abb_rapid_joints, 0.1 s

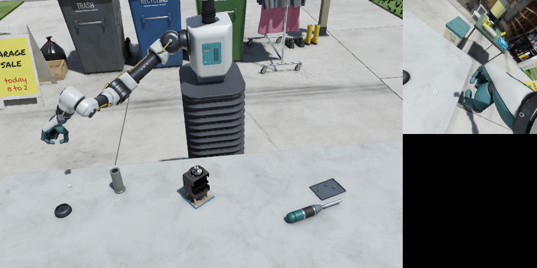R joints 34 53 77 11 -102 72, 424 -676 943, 0 0 -100, -6 -100 0, 9, tips 18 30 106, 18 64 108, 6 44 74, -10 40 66, -22 39 60. Torso joints 288. Base. Camera 1587 -161 1750, -81 4 -58, 10 99 -6
MoveAbsJ [33.7,52.9,77.5,10.7,-102.4,71.5], vmax, fine, tool0;
g_MoveTo 8.7;
Set_thumb [18.0,30.2,106.4];
Set_index [17.5,64.2,108.0];
Set_middle [6.5,43.5,74.0];
Set_ring [-9.8,39.8,65.6];
Set_little [-21.6,38.7,60.0];
Set_torso [287.8];
Set_base [0.0,0.0,0.0];

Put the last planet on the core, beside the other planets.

MoveAbsJ [33.6,52.0,77.2,10.1,-101.4,70.9], vmax, fine, tool0;
g_MoveTo 14.6;
Set_thumb [17.0,26.2,106.3];
Set_index [16.5,68.2,108.0];
Set_middle [6.4,43.6,74.2];
Set_ring [-9.8,39.9,65.7];
Set_little [-21.5,38.7,60.0];
Set_base [-0.1,0.0,0.0];
